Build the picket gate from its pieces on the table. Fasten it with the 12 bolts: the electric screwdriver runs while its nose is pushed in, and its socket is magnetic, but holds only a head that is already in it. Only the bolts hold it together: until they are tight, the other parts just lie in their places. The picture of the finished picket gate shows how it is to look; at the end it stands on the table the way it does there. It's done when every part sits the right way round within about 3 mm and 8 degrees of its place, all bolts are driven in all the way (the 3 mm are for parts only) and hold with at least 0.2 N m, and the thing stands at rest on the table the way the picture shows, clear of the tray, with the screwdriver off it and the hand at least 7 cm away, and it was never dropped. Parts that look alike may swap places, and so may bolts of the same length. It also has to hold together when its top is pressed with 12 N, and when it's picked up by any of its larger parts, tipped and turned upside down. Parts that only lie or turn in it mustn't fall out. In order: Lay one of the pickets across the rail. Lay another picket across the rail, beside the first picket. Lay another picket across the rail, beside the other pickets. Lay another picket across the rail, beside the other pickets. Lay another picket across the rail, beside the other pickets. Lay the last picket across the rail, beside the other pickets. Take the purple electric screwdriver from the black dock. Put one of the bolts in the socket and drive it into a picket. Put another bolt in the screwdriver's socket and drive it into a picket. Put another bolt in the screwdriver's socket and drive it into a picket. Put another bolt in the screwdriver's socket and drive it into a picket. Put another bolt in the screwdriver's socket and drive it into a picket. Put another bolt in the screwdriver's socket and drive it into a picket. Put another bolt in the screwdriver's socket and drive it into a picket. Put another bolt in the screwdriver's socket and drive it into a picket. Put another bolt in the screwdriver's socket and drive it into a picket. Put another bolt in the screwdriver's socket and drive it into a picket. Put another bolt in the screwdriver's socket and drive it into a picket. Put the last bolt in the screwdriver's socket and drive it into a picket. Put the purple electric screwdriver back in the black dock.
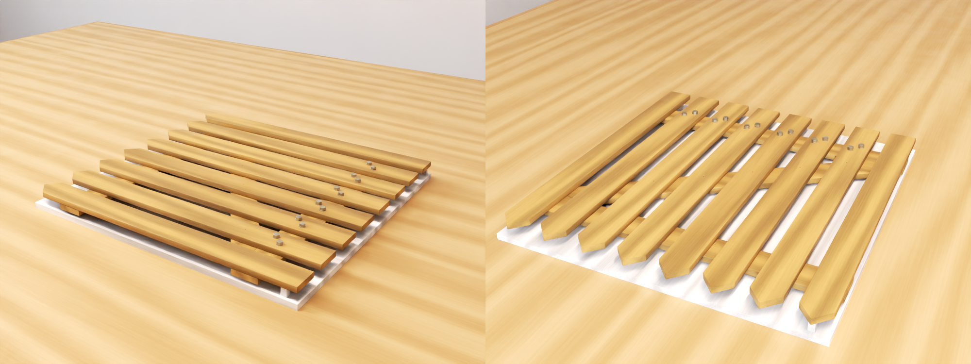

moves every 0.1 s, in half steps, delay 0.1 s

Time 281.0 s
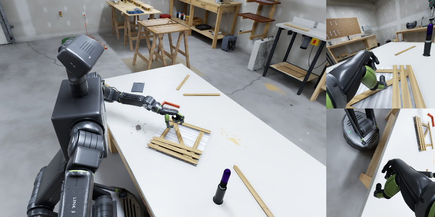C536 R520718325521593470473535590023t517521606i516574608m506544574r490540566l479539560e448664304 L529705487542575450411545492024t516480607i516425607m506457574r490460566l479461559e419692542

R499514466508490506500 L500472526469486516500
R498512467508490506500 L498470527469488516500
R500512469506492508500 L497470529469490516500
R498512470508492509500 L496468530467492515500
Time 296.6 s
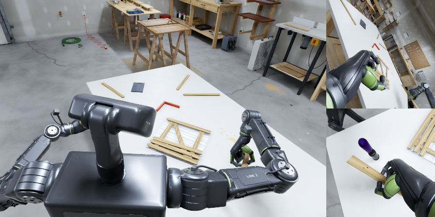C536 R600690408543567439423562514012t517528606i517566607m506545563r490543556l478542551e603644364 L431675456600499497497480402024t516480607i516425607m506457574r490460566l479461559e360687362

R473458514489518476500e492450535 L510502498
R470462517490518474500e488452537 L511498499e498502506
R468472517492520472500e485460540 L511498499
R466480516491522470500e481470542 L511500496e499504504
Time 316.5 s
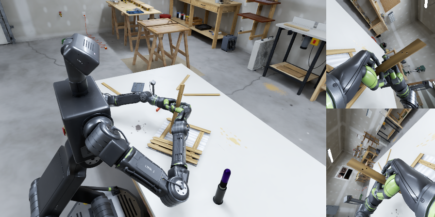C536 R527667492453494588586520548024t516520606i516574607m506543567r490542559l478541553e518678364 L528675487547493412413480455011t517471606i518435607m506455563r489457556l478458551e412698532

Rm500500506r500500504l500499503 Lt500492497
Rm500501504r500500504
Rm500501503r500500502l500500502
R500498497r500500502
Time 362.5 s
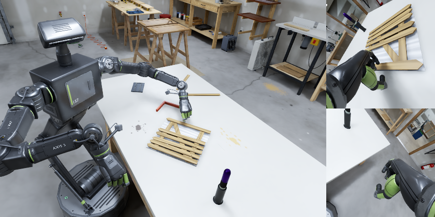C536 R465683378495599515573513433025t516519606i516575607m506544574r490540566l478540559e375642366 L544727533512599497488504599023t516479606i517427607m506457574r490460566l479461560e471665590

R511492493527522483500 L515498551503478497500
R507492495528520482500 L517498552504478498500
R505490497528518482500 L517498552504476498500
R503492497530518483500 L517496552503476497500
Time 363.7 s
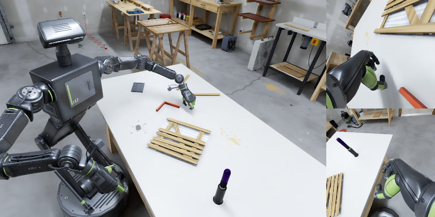C536 R469678378544565562557533425025t516519606i516575607m506544574r490540566l478540559e358649365 L555728567515598510442500581023t516479606i517427607m506457574r490460566l479461560e466657598

R486496501529508474500 L516500550503476497500
R485498503527504473500 L515498551503476497500
R483498504524502471500 L515502551504478498500
R481498505523498469500 L517502552504478498500
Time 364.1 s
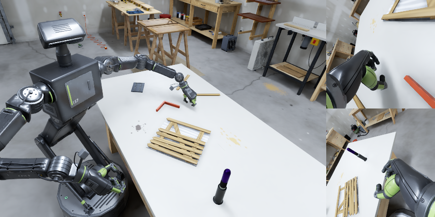C536 R467677379558541571560537429025t516519606i516575607m506544574r490540566l478540559e348650367 L559729578514598515429500570023t516479606i517427607m506457574r490460566l479461560e466656598

R478498505521496468500 L519500552503476497500
R478498505517494470500 L519500552503476497500
R478498505514490470500 L518502551504478498500
R476498504511486470500 L516500550504478498500e510502490
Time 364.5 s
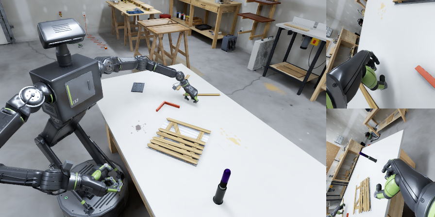C536 R463676381562518577570533436025t516519606i516575607m506544574r490540566l478540559e341654369 L563730590512598519418499557023t516479606i517427607m506457574r490460566l479461560e467658597

R475496505510482472500 L516500547503478497500
R479494506506482477500 L514498540503482497500
R483496504504486483500 L508500528503488500500
R489498501503492490500e501528511 L504498517503492500500
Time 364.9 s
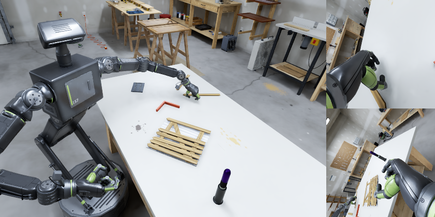C536 R458675382554502584582522447025t516519606i516575607m506544574r490540566l478540559e338664373 L567730599510597522410499544023t516479606i517427607m506457574r490460566l479461560e469660594

R493498502
hold
hold
hold
B499500500
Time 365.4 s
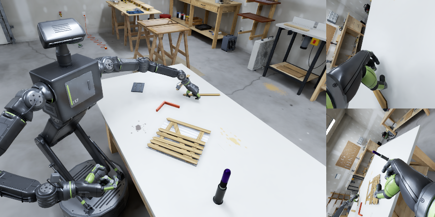C536 R457674382552500585584521449025t516519606i516575607m506544574r490540566l478540559e338667374 L567730600510597523409499542023t516479606i517427607m506457574r490460566l479461560e470660594

B493504500
B482510501
R493494505498500499500 B470517501
R494492511 B459523501
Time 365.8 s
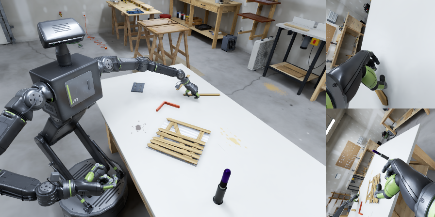C536 R454675388552499586584521450025t516519606i516575607m506544574r490540566l478540559e334667381 L564730606509597524409499542023t516479606i517427607m506457574r490460566l479461560e466660601

B452527501
B448529502
B447530502
B450528502
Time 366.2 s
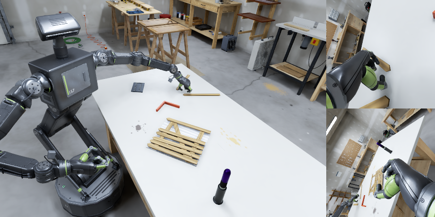C536 R443674409551500586584520450025t516519606i516575607m506544574r490540566l478540559e326667397 L552730628510597523409499542023t516479606i517427607m506457574r490460566l479461560e456660617

B457524501
R498500496 B466519501
B477513501
B490506500
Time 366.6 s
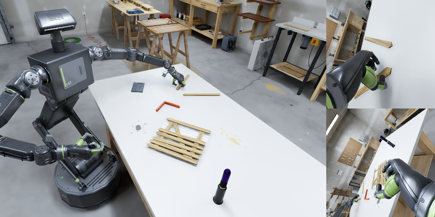C536 R434674427551500586584520450025t516519606i516575607m506544574r490540566l478540559e316667416 L542730646510597523409499541023t516479606i517427607m506457574r490460566l479461560e446660636

hold
hold
hold
L496498505
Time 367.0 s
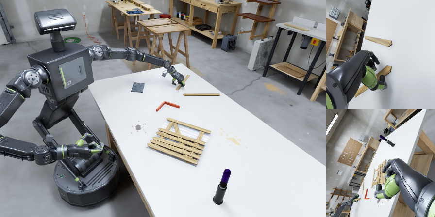C536 R434675426551499586584520450025t516519606i516575607m506544574r490540566l478540559e315667418 L542730646509597523409499541023t516479606i517427607m506457574r490460566l479461560e444660639

hold
hold
hold
hold
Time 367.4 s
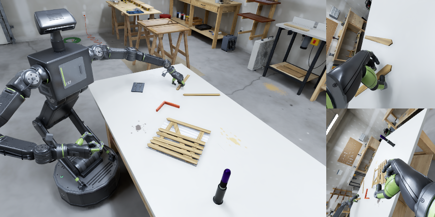C536 R433674427551500586584520450025t516519606i516575607m506544574r490540566l478540559e315667418 L541730647509597523409499541023t516479606i517427607m506457574r490460566l479461560e444660639

hold
hold
hold
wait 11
L498500499
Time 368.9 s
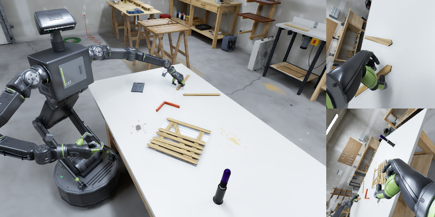C536 R434674427551500586584520450025t516519606i516575607m506544574r490540566l478540559e315667418 L541730647509597523409499541023t516479606i517427607m506457574r490460566l479461560e444660639

L498504499
L498506499
L498506499
L498506499
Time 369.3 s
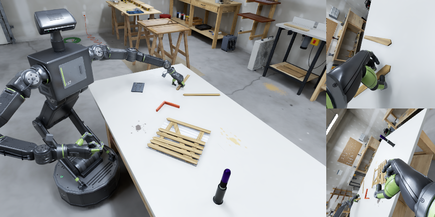C536 R434674427551500586584520450025t516519606i516575607m506544574r490540566l478540559e315667418 L542732646509597523409499541023t516479606i517427607m506457574r490460566l479461560e445661638

L497506497
L497508497
L497508497
L498506499
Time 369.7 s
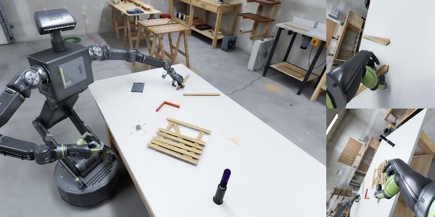C536 R434674427551500586584520450025t516519606i516575607m506544574r490540566l478540559e315667418 L541734646509597523409499541023t516479606i517427607m506457574r490460566l479461560e445663637

L498506499
L498508499
L499508502
L499508502
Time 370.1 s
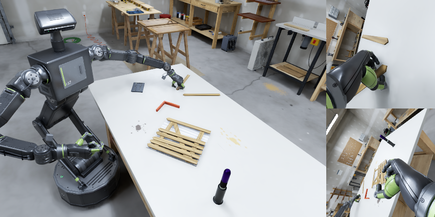C536 R434674427551500586584520450025t516519606i516575607m506544574r490540566l478540559e315667418 L542737646509597523409499541023t516479606i517427607m506457574r490460566l479461560e445664636

L498508499
L498506499
L496508499
L497496500
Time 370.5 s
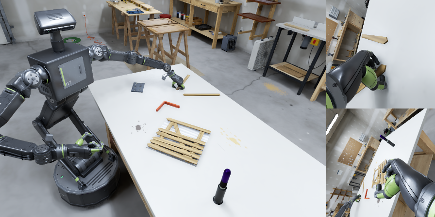C536 R433674427551500586584520450025t516519606i516575607m506544574r490540566l478540559e315667418 L542737646510597523409500541022t516479606i517427606m506457574r490460566l479461560e446665635

Li499499502
hold
Li500500501
hold
hold
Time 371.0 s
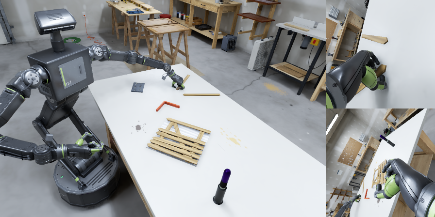C536 R433674427551500586584520450025t516519606i516575607m506544574r490540566l478540559e315667418 L542737646510597523409499541022t516479606i517427608m506457574r490460566l479461560e446665635

Lt500499500i500501500
L497500500t500496499i500504499m500500499r500500499l500500499
Lt501494499i501505498m500500497r500500497l500500497
Lt501493499i501507498l501500497
Lt501494499i501505499m500500497r500500497
L498496499i500504499m500500497r500500497l501499498
